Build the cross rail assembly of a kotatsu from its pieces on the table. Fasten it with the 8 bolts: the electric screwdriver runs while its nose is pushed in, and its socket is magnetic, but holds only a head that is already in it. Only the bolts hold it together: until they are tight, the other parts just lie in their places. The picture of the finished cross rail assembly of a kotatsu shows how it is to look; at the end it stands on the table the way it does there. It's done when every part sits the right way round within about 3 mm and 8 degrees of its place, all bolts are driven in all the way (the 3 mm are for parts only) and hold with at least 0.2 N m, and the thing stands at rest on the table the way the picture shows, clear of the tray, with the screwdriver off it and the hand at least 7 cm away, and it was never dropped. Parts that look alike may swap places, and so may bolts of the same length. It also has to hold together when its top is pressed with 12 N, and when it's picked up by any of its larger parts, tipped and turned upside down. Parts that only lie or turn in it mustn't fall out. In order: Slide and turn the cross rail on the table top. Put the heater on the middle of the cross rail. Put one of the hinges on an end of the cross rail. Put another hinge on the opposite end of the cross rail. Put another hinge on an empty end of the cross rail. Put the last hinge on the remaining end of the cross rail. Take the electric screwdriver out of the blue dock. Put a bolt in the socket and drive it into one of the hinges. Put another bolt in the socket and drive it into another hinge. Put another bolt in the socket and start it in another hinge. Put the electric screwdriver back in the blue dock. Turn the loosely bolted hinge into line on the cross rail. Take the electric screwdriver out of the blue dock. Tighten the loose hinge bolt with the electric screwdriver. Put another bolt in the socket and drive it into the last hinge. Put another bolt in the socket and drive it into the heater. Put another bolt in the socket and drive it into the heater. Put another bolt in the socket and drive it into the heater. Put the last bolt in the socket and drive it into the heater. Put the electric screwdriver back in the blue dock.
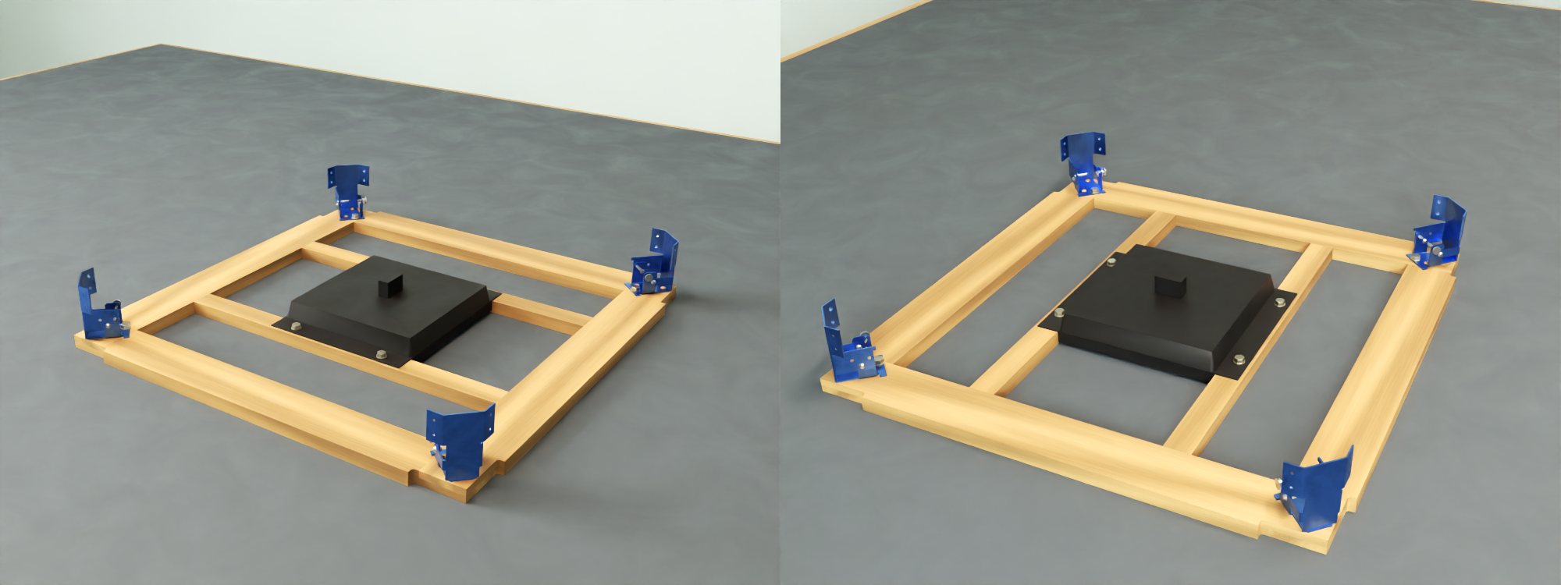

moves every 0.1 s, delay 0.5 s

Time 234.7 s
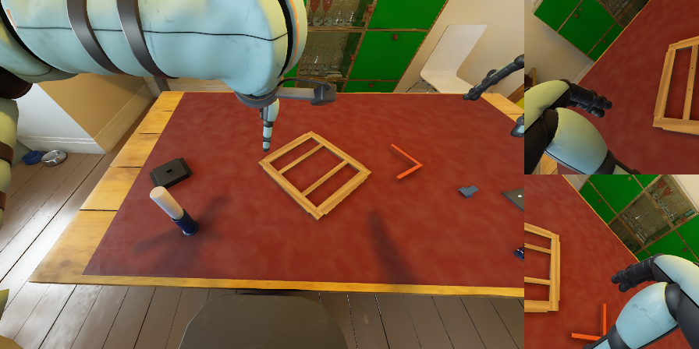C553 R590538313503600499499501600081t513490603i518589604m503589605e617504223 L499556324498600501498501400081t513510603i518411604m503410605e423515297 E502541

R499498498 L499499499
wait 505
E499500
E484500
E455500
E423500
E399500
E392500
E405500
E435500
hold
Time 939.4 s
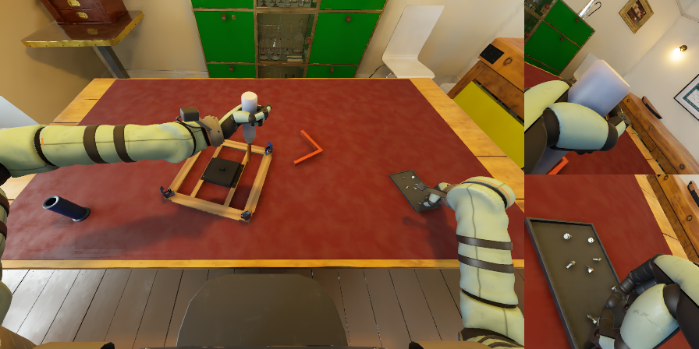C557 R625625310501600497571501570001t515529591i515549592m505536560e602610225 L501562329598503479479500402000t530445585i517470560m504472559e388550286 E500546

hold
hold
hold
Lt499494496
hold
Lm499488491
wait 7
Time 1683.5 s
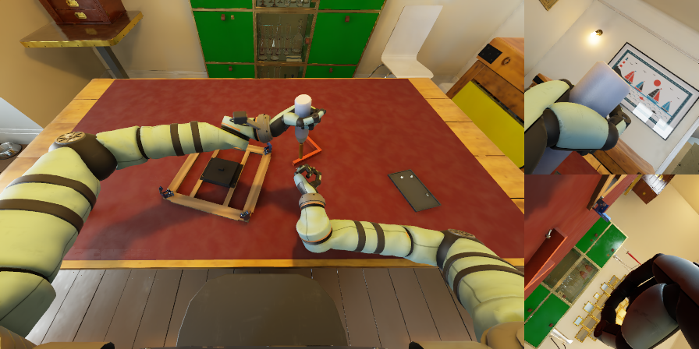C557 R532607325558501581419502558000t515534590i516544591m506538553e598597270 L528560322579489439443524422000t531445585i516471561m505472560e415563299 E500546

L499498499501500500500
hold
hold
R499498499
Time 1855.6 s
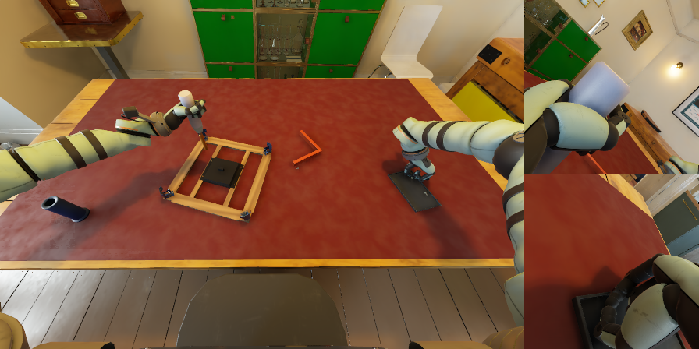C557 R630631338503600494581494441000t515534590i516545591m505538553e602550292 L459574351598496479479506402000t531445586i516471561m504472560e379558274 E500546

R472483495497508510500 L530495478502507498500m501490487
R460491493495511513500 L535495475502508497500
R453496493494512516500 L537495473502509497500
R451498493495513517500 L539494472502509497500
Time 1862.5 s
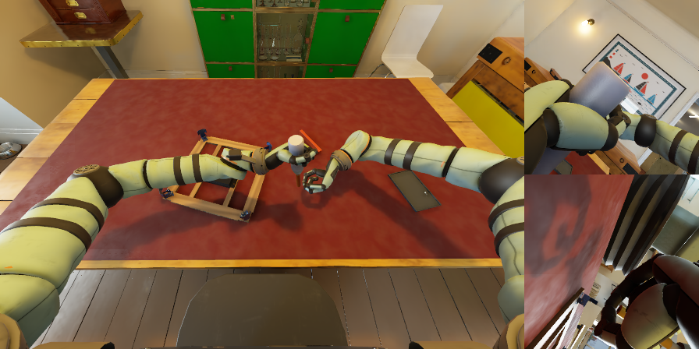C557 R531616322408537512489505401000t515535590i516545591m505538553e604562287 L525572307572483433437523426000t530445585i516471561m505472560e412579292 E500546

Rt500505498
hold
hold
Lm500490487
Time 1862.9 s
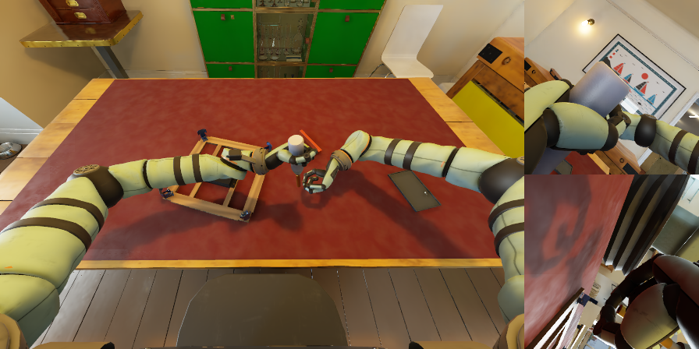C557 R531616322408537512489505401000t516535590i516545591m505538553e604562287 L525572307572483433437523426000t530445585i516471561m505472560e412579292 E500546

hold
hold
hold
Li502492484
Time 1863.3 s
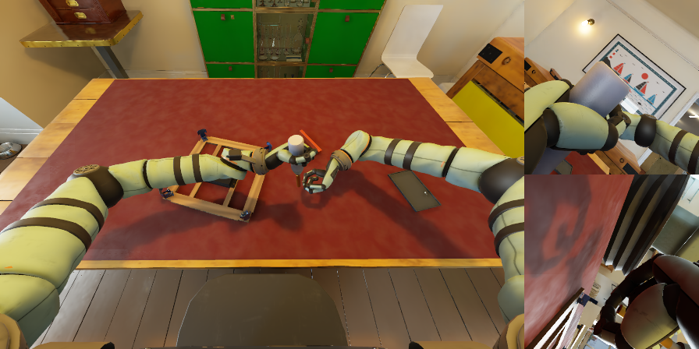C557 R531616322408537512489505401000t516535590i516545591m505538553e604562287 L525572307572483433437523426000t530445585i516471561m505472560e412579292 E500546

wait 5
Lm499490487
hold
hold
hold
hold
Rt500504497 Lm500490487
hold
hold
hold
Lm501490487
hold
hold
hold
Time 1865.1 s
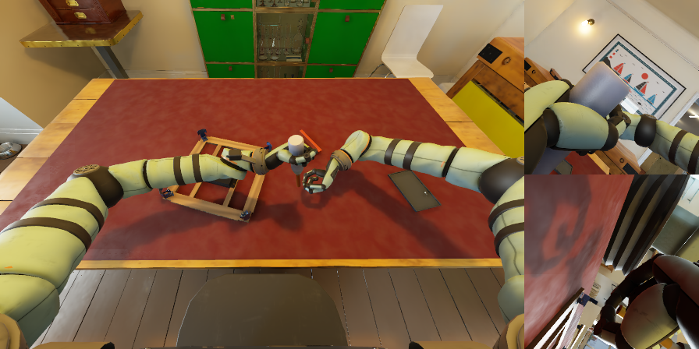C557 R531616322408537512489505401000t516535590i516545591m505538553e604562287 L525572307572483433437523426000t530445585i516471561m504472560e412579292 E500546

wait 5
Lm500490487
Lt497495497
hold
L500498499500498500500
L501497500499496500500
L501496500499495500500m499490487
L501496499499495500500
L500497499500496500500
Lt498495497
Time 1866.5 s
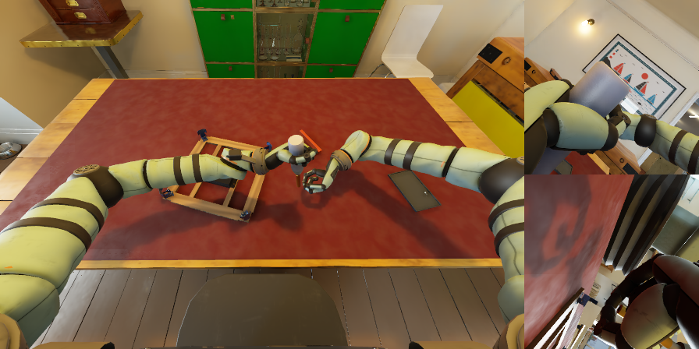C557 R531616322408537512489505401000t515535590i516545591m505538553e604562287 L525572307573483434437523426000t530445585i516471561m505472560e411579291 E500546

hold
hold
hold
Lm500490488
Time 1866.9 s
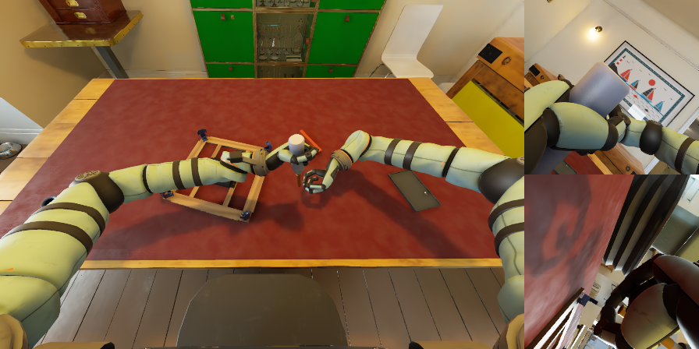C557 R531616322408537512489505401000t515535590i516545591m505538553e604562287 L526572308577482439443522421000t530445585i516471561m504472560e411583289 E500546

hold
Lm501490488
hold
hold
hold
hold
Lt499495497m500490487
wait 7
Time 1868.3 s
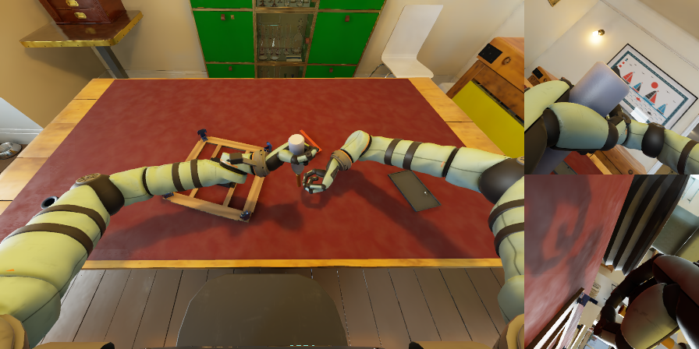C557 R531616322408537512489505401000t515535590i516545591m505538553e604562287 L526572308578482440444522420000t531445585i516471561m504472560e411583289 E500546

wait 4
Lm499490487
hold
hold
Lt498495497
hold
hold
Lm500490487
hold
hold
hold
Lm501490487
hold
hold
hold
Lt497495497
hold
hold
hold
Lm500490487
hold
hold
hold
Lm499490487
Lt498495497
hold
Rt499505497
hold
hold
hold
Ri501495497
Lm500490488
hold
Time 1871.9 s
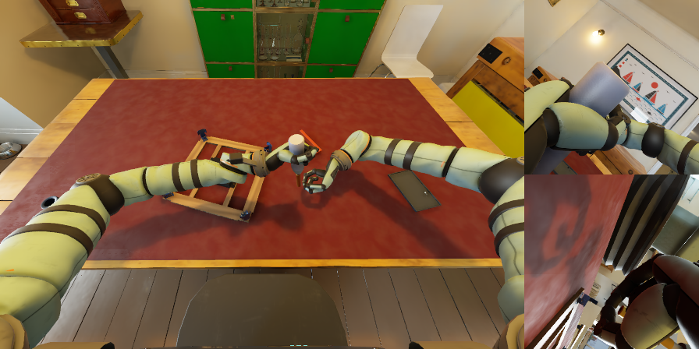C557 R531616322408537512489505401000t515535590i516545591m505538553e604562287 L526572308578482440444522420000t530445585i516471561m504472560e411583289 E500546

hold
Rt501504497 Lm501490488
R498499497
R495500494
R492500491
R490500489
R491498489 Lm500490487
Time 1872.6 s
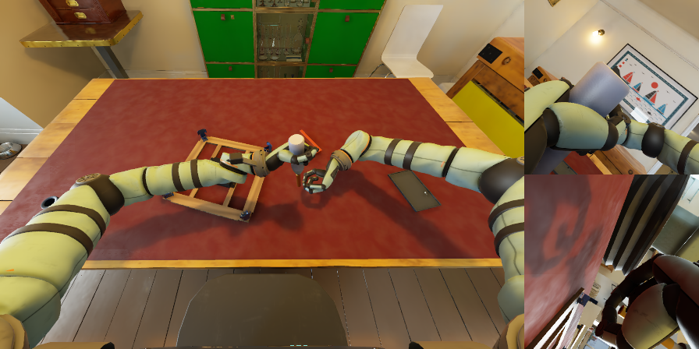C557 R531616322408537512489505401000t514535590i516545591m505538553e604562287 L526572308578482440444522420000t530445585i516471561m504472560e411583289 E500546

R494495493
R497494497
hold
hold
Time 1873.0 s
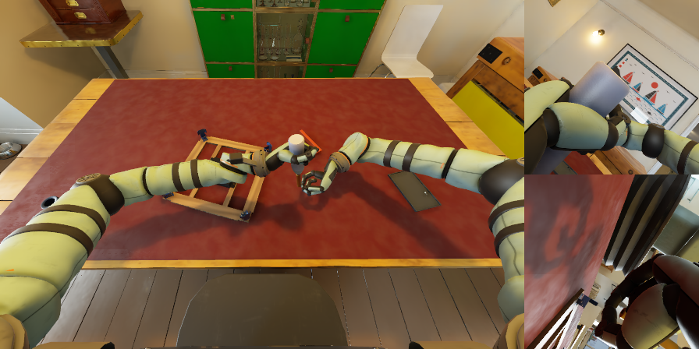C557 R528617319408537512489505401000t514535589i516545591m505538553e605563286 L526572308578482440444522420000t530445585i516471561m505472560e411583289 E500546

Lt499495497
hold
hold
R500498499 Lm499490487
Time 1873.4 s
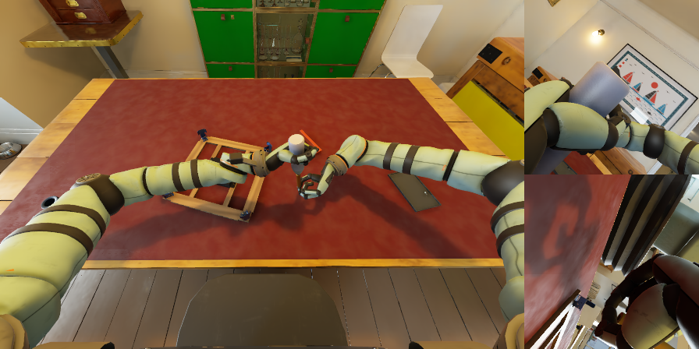C557 R526616318408537512489505401000t514535589i516545591m505538553e606562286 L526572308578482440444522420000t530445585i516471561m505472560e411583289 E500546

hold
R500498500
Rt502505498
hold
Lt498495497
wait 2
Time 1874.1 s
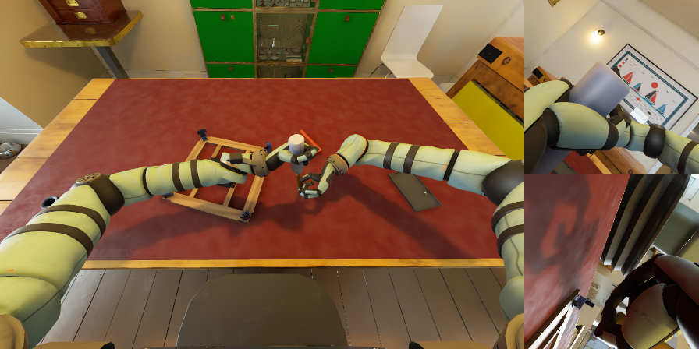C557 R526615318408537512489505401000t514535589i516545591m505538553e605562286 L526572308578482440444522420000t531445585i516471561m504472560e411583289 E500546

Lm500490487
R500499498
hold
hold
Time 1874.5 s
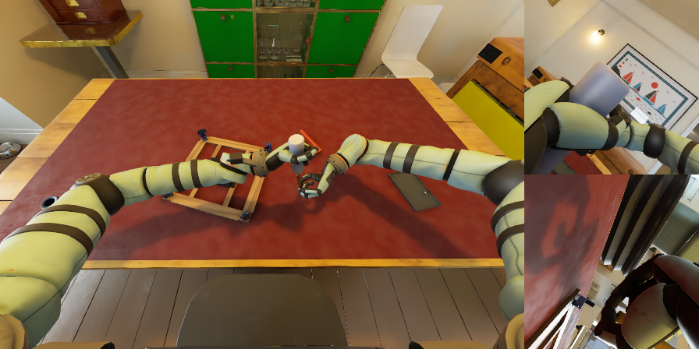C557 R526615318408537512489505401000t515535590i516545591m505538553e605562286 L526572308578482440444522420000t531445585i516471561m504472560e411583289 E500546

R499498499 Lm501490487
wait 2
Lt497495497
R499496499
R499495499
R499496499
Rt501504498i501496498
R500499499 Lm499490488
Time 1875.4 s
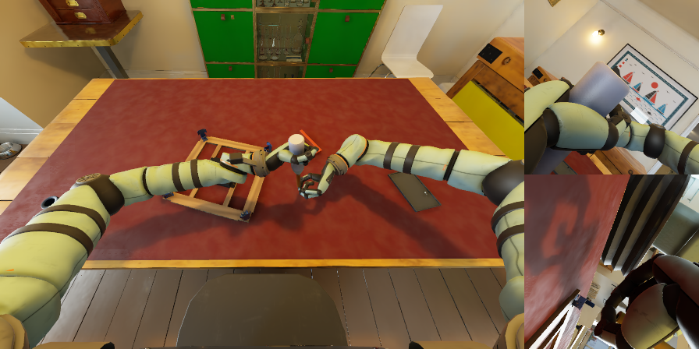C557 R526616318408537512489505401000t515535590i516545591m505538553e606562286 L526572308578482440444522420000t531445585i516471561m505472560e411583289 E500546

R500501499
R500502499
R500502500t500503498i500497498m500500501
hold
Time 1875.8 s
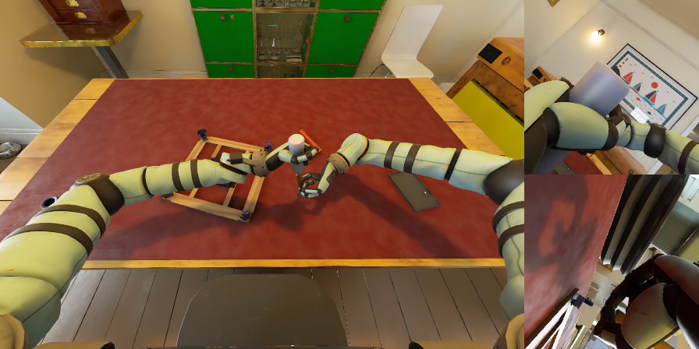C557 R526615318408537512489505401000t516535590i516545591m505538553e606562286 L526572308578482440444522420000t530445585i516471561m505472560e411583289 E500546

R499499499m500499502
hold
hold
hold
